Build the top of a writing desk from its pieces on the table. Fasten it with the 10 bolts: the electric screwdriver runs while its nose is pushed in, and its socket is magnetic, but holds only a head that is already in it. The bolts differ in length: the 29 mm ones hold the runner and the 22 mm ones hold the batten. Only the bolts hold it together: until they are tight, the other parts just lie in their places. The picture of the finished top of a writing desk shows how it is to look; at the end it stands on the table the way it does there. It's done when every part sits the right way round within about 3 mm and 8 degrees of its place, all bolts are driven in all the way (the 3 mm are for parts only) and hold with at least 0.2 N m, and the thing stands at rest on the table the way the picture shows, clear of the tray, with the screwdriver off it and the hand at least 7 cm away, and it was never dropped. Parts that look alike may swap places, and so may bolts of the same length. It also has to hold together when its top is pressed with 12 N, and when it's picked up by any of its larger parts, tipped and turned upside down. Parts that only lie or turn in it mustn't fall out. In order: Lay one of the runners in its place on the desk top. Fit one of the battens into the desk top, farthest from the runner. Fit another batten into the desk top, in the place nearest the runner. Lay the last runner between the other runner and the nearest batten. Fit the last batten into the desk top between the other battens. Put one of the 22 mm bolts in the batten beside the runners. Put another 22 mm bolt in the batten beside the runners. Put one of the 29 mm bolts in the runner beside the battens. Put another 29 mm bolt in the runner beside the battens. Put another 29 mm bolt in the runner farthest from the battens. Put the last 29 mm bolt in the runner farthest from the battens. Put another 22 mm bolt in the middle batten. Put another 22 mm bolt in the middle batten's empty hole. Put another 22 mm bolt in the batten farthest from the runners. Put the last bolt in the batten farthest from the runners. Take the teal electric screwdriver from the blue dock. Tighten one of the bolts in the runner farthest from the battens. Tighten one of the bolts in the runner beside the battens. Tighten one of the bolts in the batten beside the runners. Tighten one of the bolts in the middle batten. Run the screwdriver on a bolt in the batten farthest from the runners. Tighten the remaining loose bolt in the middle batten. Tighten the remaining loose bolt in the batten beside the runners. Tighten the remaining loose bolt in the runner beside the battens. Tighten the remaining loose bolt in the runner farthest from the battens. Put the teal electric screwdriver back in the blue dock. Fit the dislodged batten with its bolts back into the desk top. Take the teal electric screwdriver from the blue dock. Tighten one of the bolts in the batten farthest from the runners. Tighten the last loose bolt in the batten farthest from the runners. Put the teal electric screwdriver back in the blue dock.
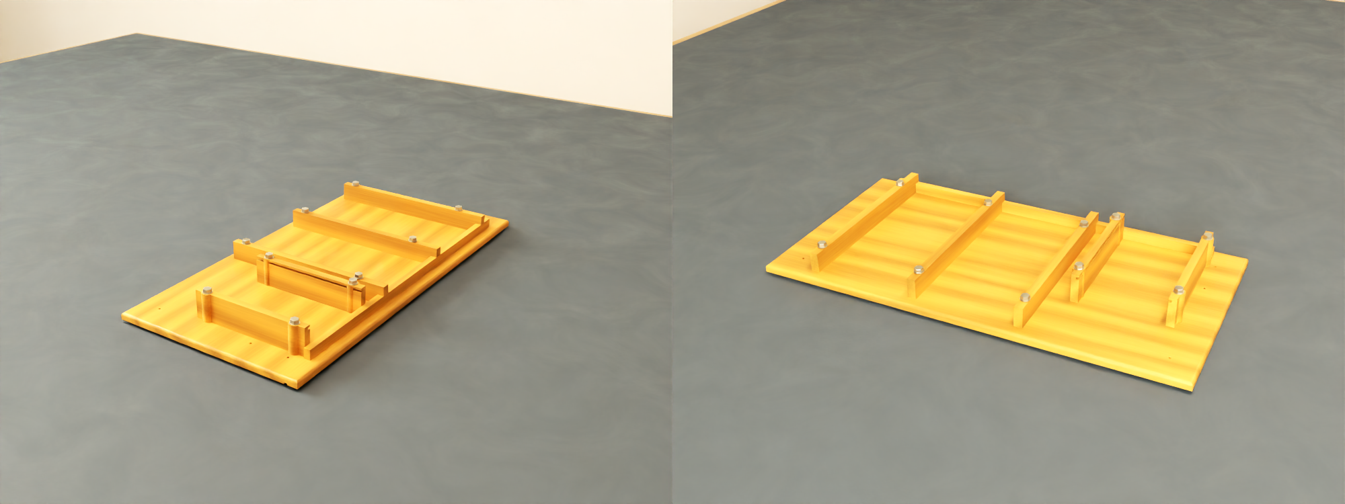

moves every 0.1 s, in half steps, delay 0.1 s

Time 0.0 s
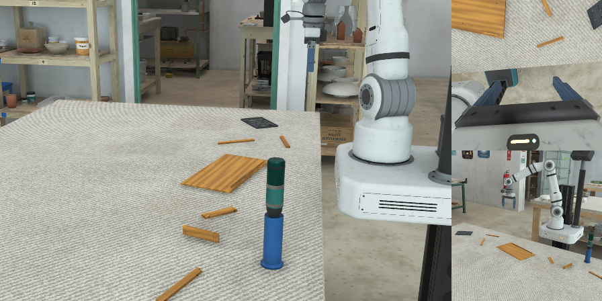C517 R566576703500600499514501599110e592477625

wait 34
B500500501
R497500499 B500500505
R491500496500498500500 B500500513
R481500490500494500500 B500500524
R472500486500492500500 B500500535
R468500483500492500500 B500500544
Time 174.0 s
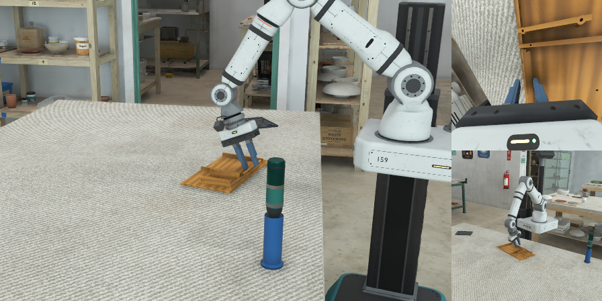C517 R521643655537591483417541537027e551512660

R502498499500500500507
R502500499503500505500
R502500499505500513500
R503504498510500522500
R502506499515500531500
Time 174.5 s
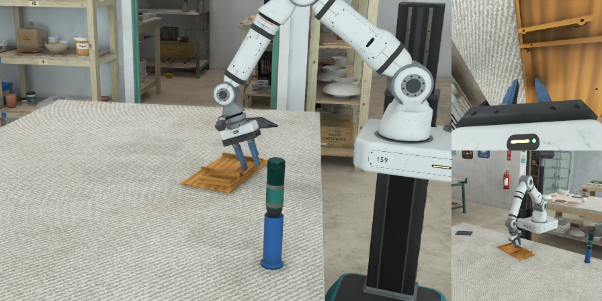C517 R521643655533593484415537538034e552510659

R502506499517500534500
R503502501517500534500
R501502502514500529500
R500500500510500522500
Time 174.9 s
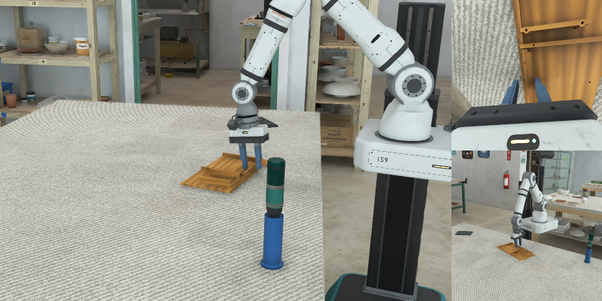C517 R522645655508600496409509541034e560502655

R499500498504500511500
hold
hold
hold
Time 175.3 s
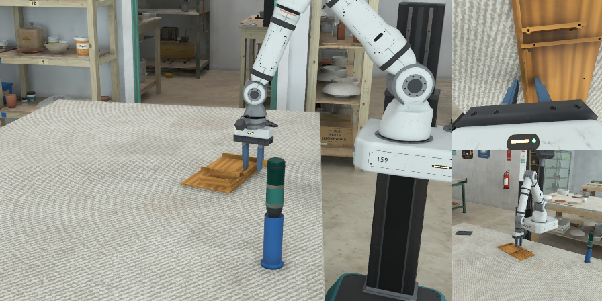C517 R521645655500600499409501541034e561501654

hold
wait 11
R500500500501500502492
hold
R500502500
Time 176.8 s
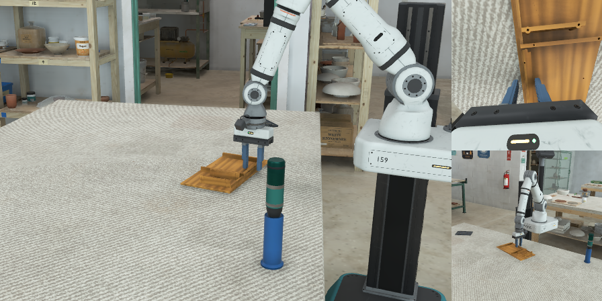C517 R521645655500600500409500541032e561501654

R500502500
hold
R500502500
hold
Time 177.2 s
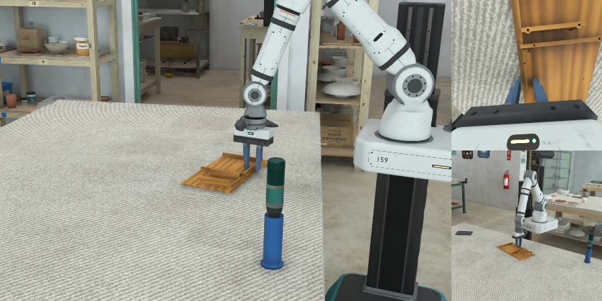C517 R521645655500600500409500541026e560501654

R498504501
hold
R501502502
R503502501500500500495
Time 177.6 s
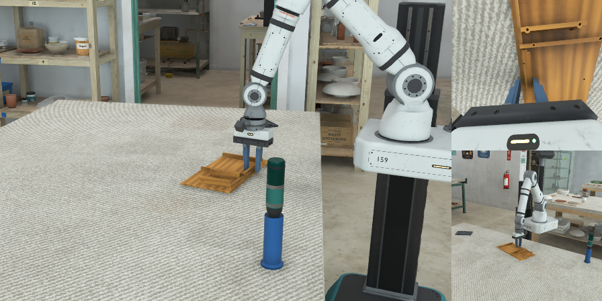C517 R521646655500600500409500541026e560501654

hold
R500500500
hold
R500500500500500500495
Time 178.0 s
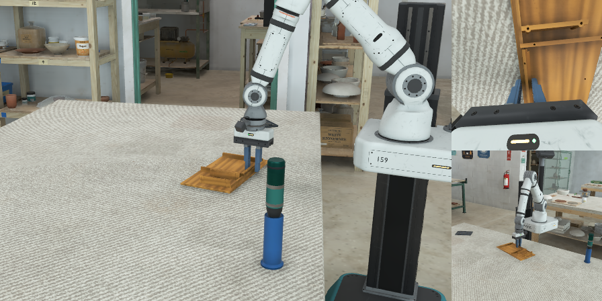C517 R521646655500600500409500541021e560501654

hold
R500500500500500500494
R501500502
hold
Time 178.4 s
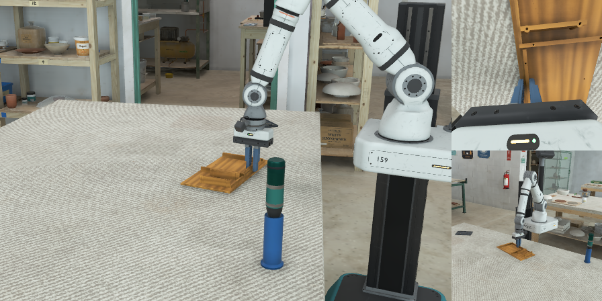C517 R521646656500600500409500541011e560501654

hold
R503500501499500498508
hold
hold
hold
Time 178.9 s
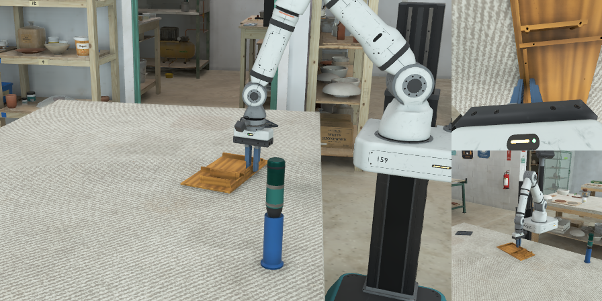C517 R521646656500600499409500541017e560502654

hold
R500496500
R500492500
R500488500
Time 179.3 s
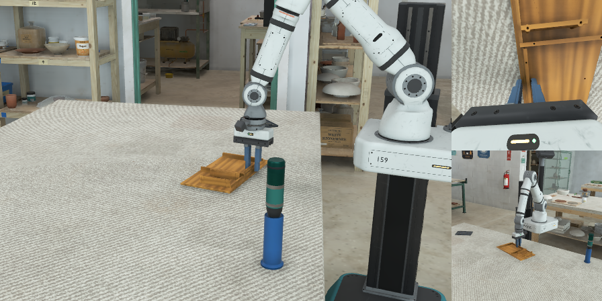C517 R521646656500600499409501541019e560501654

R498486501
R497490502
R497494502
hold
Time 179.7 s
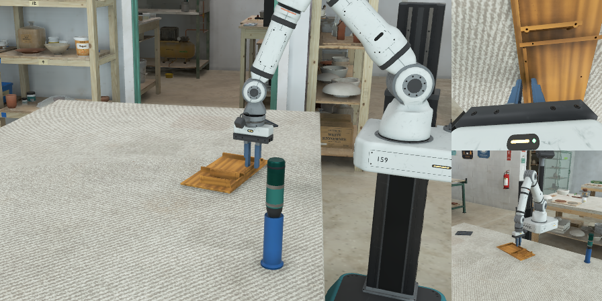C517 R521644656500600499409501541019e562500654

hold
R500500500500500500493
hold
hold
hold
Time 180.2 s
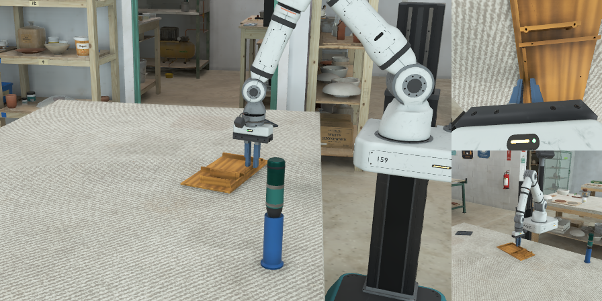C517 R521643656500600499409501541012e562500654

hold
R501502502
hold
R500502500
R502502499500500500494
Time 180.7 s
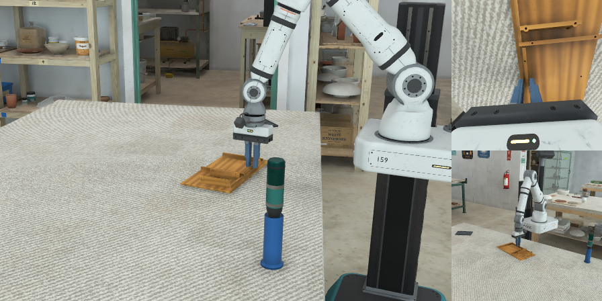C517 R521644656500600499409501541012e561500655

hold
R500500500
hold
hold
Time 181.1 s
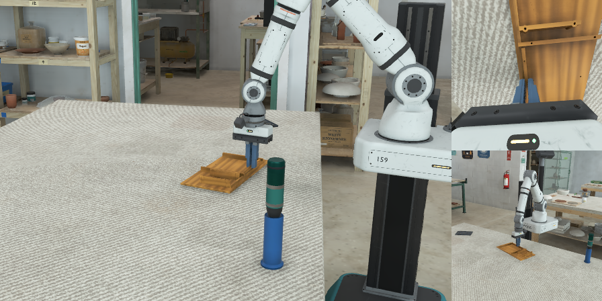C517 R521644656500600499409500541005e561500655

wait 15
R502496499
R502490499
R502480499500496500500
R501476502500492500500
